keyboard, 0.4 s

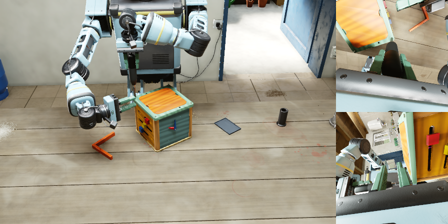R -168 805 1240, 84 -1 54, 1 100 0, 24. L -170 689 1351, 0 100 -1, -100 0 -2, 34. Base. Camera 1049, -1 57 82, 100 2 0

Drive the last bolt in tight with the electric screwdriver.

L> d13 r21 w8 x10
